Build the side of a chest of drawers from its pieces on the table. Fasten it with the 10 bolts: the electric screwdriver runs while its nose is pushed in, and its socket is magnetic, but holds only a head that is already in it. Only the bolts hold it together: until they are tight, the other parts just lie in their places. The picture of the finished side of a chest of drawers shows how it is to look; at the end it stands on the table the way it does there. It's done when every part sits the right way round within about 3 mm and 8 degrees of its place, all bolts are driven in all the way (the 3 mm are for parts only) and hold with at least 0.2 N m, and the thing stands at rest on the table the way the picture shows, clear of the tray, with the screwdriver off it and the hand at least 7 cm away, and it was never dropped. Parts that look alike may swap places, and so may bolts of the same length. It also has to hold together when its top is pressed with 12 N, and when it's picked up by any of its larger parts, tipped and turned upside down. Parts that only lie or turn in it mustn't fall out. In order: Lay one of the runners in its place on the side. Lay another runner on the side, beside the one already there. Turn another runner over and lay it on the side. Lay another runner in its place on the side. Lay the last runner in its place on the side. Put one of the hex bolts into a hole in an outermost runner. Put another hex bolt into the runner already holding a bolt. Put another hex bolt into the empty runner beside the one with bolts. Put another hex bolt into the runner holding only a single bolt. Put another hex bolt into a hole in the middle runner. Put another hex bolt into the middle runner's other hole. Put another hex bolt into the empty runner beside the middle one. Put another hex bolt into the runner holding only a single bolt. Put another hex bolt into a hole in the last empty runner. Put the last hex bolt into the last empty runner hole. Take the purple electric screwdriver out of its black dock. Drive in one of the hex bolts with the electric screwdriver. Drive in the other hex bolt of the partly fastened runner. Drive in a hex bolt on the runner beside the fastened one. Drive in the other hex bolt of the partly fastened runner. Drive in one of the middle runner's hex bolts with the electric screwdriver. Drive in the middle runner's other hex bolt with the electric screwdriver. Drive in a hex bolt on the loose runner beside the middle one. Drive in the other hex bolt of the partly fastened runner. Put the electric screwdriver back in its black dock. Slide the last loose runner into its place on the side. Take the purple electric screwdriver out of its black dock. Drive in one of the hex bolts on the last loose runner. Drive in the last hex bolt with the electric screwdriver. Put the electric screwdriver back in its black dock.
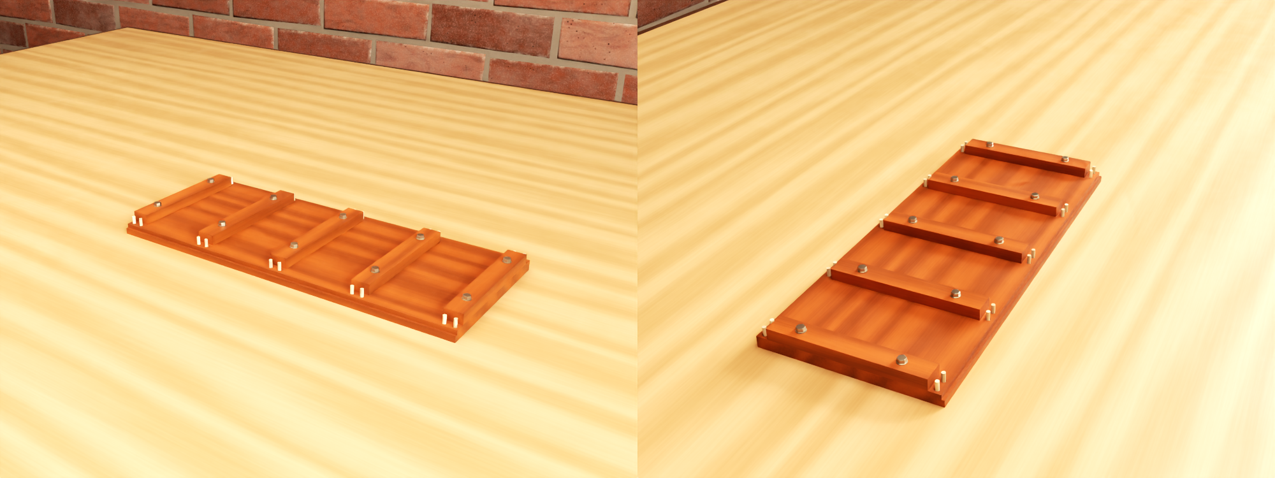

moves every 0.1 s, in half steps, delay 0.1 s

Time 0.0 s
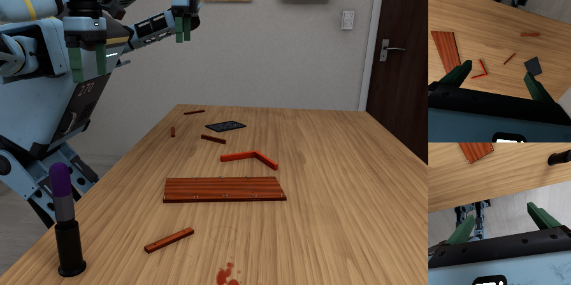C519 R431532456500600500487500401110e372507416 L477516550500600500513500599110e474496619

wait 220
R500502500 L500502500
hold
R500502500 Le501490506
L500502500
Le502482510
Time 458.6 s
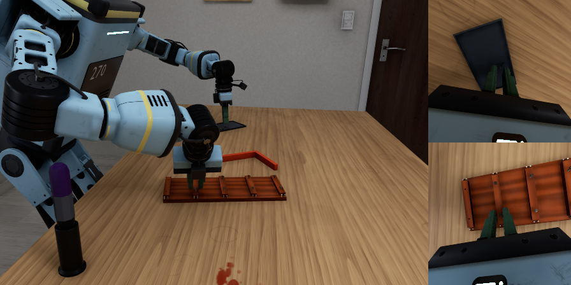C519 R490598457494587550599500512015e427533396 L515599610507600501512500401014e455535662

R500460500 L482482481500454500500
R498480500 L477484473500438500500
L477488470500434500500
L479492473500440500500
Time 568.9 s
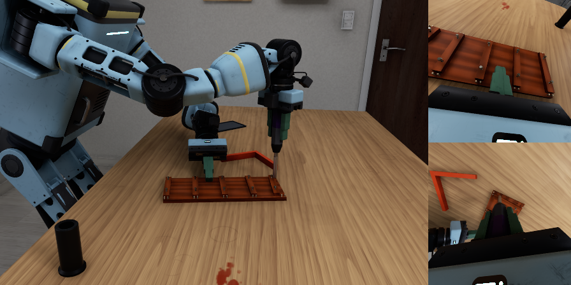C519 R544573478501600500565500424030e474538453 L499603473506549413400501494000e473567594

R502488500
R502486500
R507486503
R512486508
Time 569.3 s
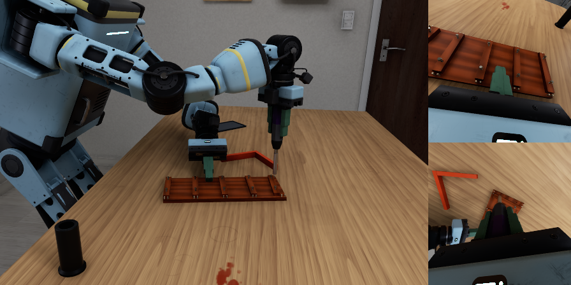C519 R545570478501600500565500424030e474536454 L499603473506549413400501494000e473567594

R512490508
R509496505
hold
hold
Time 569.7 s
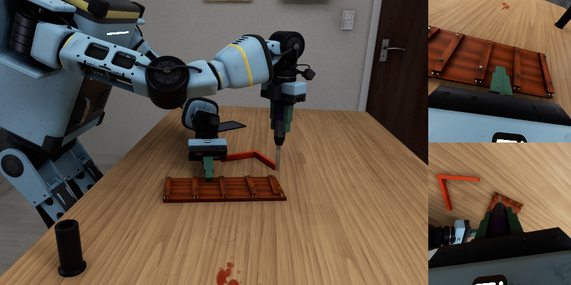C519 R546569479501600500565500424030e475534456 L499603473506549413400501494000e473567594

hold
hold
hold
hold
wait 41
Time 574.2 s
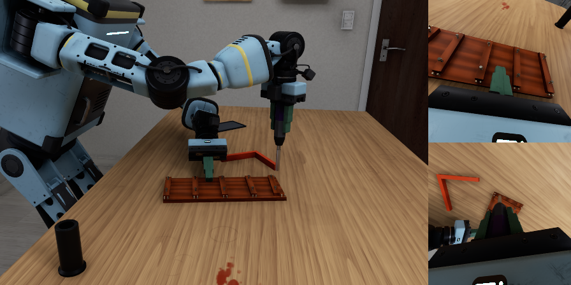C519 R546569479501600500565500424030e475534455 L499603473506549413400501494000e473567594

hold
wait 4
R502496500
R502488500
R499476496
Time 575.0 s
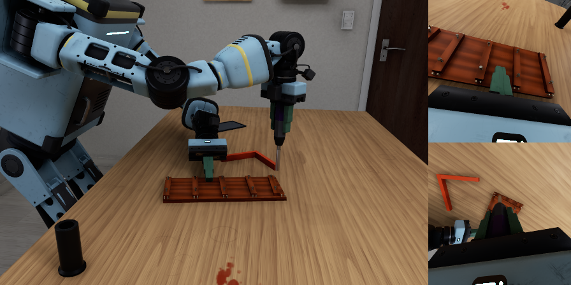C519 R546568479501600500565500424030e476534456 L499603473506549413400500494000e473567594

R498464488
R499466468
R496480440
R492494420e486494440
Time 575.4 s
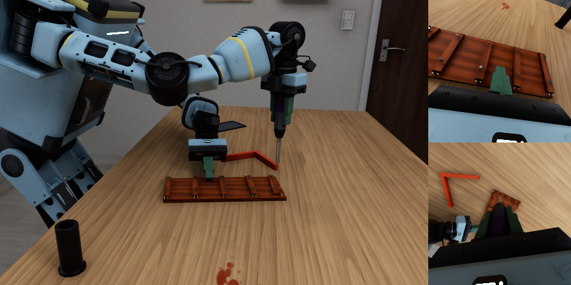C519 R545562475501600500565499424030e475532451 L499603473506549413400501494000e473567594

R491500414e482486428
R493498426e483482436
R494500452
R498498478
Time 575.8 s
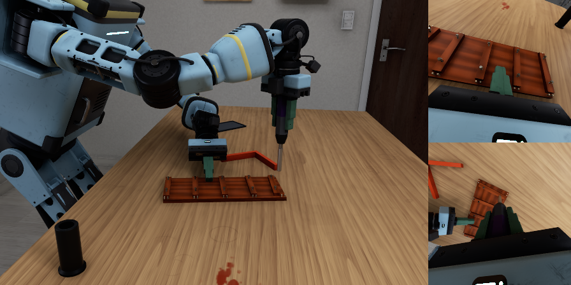C519 R543561458501600500565500424030e472529438 L499603473506549413400501494000e473567594

R501500492
hold
hold
hold
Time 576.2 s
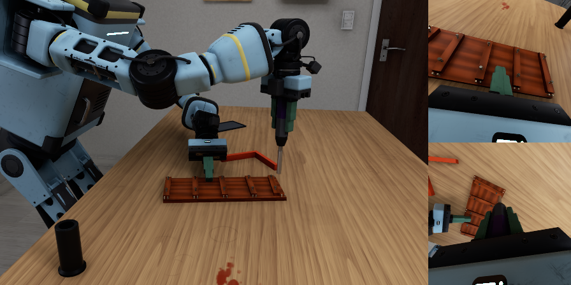C519 R543561457501600500565500424030e471529438 L499603473506549413400501494000e473567594

hold
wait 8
L499526506
L499520506
L499512506
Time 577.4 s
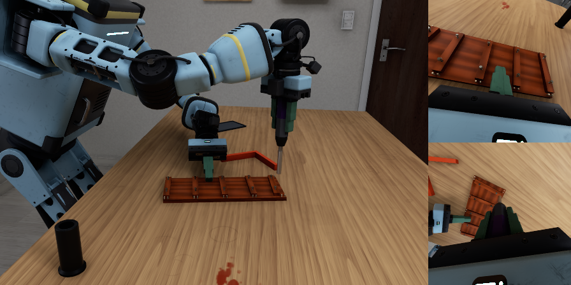C519 R543562457500600500565500424030e472529438 L499603473506550414400500494000e473567594

R502498500 L499502506
L499494506
L499484508
L500466512
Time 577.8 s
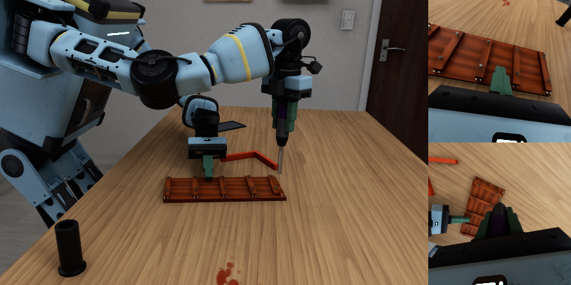C519 R543561457500600500565500424030e472529438 L499601475505552415400500494000e474567595

L500454512
L499442508
L498440502
L500454500
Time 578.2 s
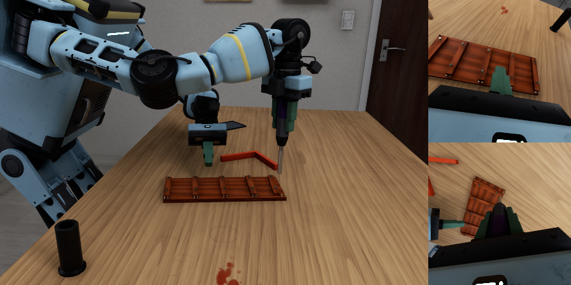C519 R543561457500600500565500424030e472529438 L499589477506553415400500493000e476564598

L498474500
hold
L500498500
hold
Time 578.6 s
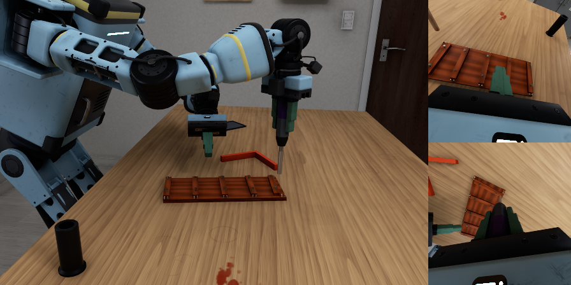C519 R543561457500600500565500424030e472529438 L499586477505553415400500494000e477563598

hold
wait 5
Re499490494
Re498480486
Re497474482
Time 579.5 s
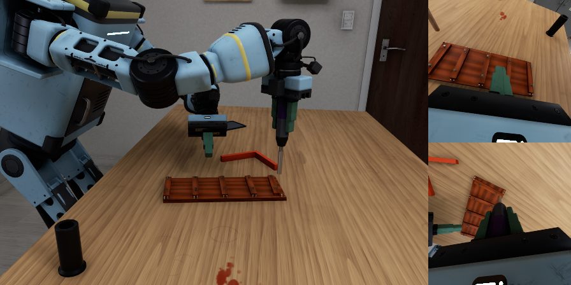C519 R543561457501600500565500424030e471527437 L499586477505553415400500494000e477562598

Re499472482
Re499468482
Re497468484
Re498466486
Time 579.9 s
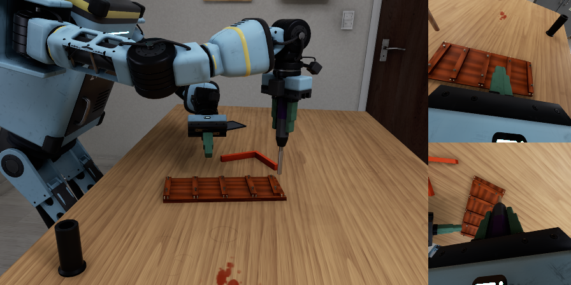C519 R543562457500600500565500424030e471521433 L499586477505553415400500494000e477563598

Re498466488
Re498466488
Re499466492
Re499464494
